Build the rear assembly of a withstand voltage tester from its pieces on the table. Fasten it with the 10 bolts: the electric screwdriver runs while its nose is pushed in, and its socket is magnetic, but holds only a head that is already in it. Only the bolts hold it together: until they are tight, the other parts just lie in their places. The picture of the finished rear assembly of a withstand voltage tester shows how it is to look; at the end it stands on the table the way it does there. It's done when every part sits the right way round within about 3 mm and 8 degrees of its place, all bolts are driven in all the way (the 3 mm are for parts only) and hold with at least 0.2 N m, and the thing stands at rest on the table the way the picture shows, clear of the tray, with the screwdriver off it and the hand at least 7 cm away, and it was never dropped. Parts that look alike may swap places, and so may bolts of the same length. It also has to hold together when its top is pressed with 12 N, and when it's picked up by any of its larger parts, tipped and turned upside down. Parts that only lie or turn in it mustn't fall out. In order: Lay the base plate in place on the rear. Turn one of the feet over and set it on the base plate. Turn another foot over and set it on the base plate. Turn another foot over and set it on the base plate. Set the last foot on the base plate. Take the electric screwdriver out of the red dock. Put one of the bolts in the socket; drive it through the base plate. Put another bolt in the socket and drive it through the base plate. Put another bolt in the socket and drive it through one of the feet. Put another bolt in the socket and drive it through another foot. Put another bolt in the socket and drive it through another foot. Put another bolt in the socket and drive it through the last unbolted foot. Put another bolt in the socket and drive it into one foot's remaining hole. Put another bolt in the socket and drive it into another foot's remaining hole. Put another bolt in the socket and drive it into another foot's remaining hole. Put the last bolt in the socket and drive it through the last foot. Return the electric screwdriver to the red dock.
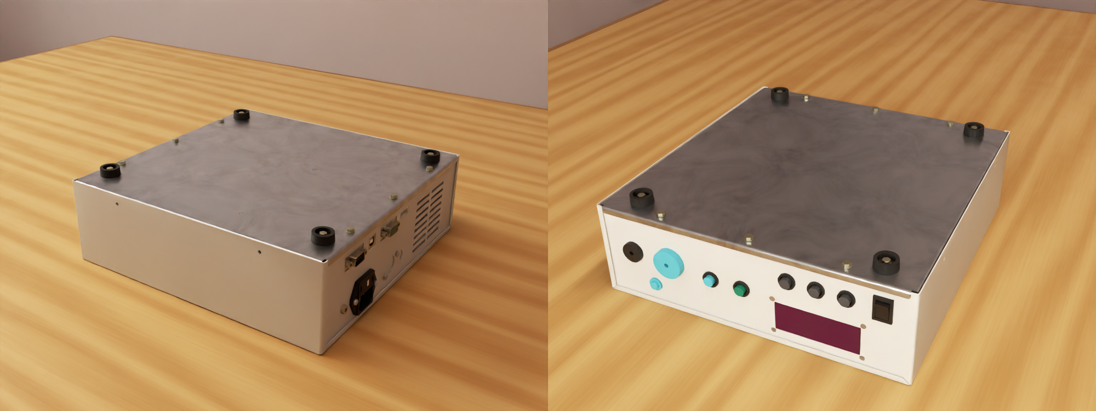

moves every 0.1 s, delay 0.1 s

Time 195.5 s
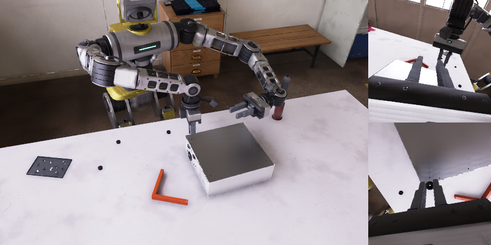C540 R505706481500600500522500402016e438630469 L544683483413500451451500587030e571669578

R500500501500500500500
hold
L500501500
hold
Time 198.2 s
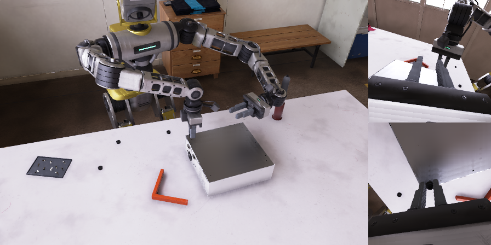C540 R506712482500600500522500402016e440634469 L544684483413500451451500587030e571669578

R500507500
hold
R501501500
hold
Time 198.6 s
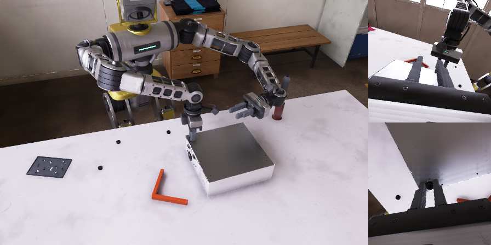C540 R506714482500600500522500402016e440635469 L544684483413500451451500587030e571669578

hold
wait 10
R500500499
R501500498
hold
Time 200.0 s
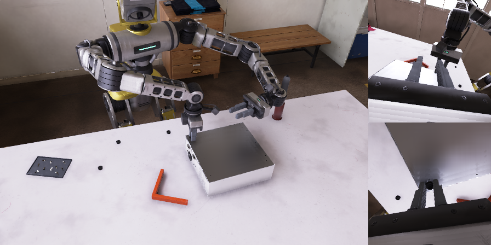C540 R507714482500600500522500402016e440635469 L544684483413500451451500587030e571669578

hold
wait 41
R500500500500500500514
hold
hold
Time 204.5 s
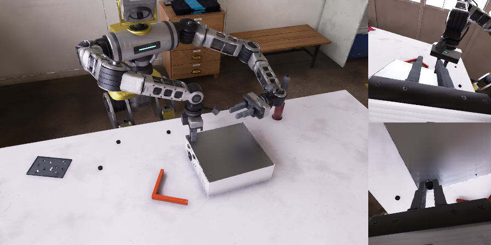C540 R507715482500600500522500402030e440635470 L544684483413500451451500587030e571669578

hold
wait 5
R500497500
R500493500
R500490500
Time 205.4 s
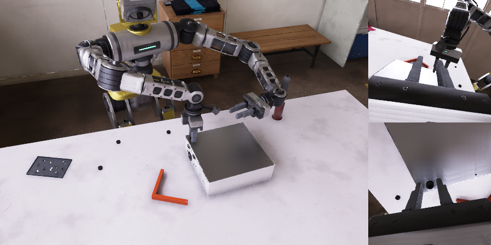C540 R507713482500600500522500402030e440634470 L544684483413500451451500587030e571669578

R500488500
R500489500e499491502
R500492500
R500496500
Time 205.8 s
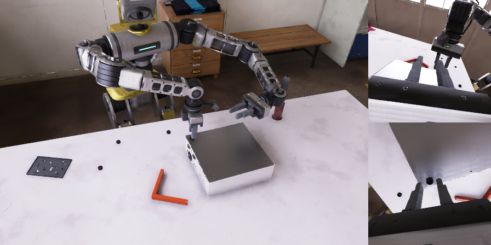C540 R507708482500600500522500402030e439631470 L544684483413500451451500587030e571669578

hold
hold
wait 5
R499500500 L499500499 B500500496
R496500498500501500500 L496500496500502500500 B501500485
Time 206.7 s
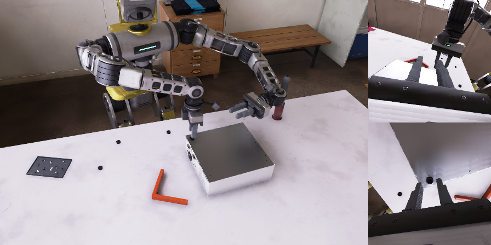C540 R506708481500600500521500402030e439631470 L543684483413500451451500587030e571669577

R490500493500503500500 L490500489500504500500 B501500470
R484500489501505500500 L483500483500505500500 B502500457
R481500489500506500500 L480500483500505500500 B502500446
R481500492500506500500 L481500485500505500500 B503500437
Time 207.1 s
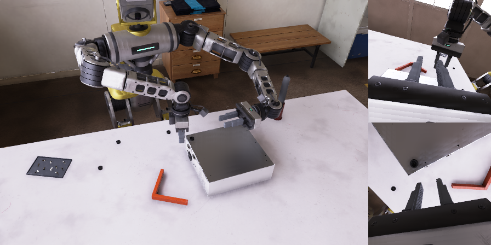C540 R489708471500600500502500400030e421630469 L525684465405500469469500595030e568671553

R483500494500505500500 L483500488500504500500 B503500431
R487500496500503500500 L486500491500503500500 B503500428
R493500499 L491500496500502500500 B503499430
L497499499 B503499434
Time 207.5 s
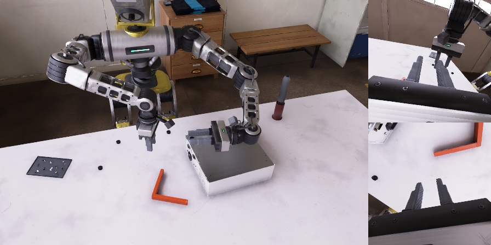C540 R458708461500600500473501404030e394629476 L491684445400500498498500600030e557672520

R503500500 L504500501500499499500 B503500441
R509500501500498500500 L511500503500497500500 B502500451
R515500501500496500500 L517500505500496500500 B502500464
R518500500500495500500 L522500506500495500500e517495515 B501500478
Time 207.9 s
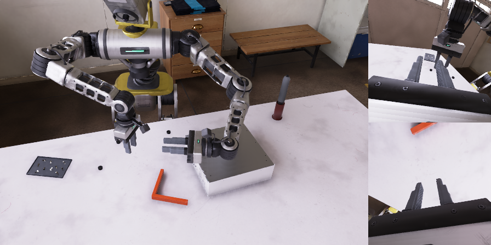C540 R447708460501600500464501407030e383630483 L479683440400500508508500600030e551671505

R522500501500495501500 L525500506500495500500
R522500501500495501500 L526500507500495500500
R517500501500496500500 L520500507500495500500
R509500500500497499500 L511500504
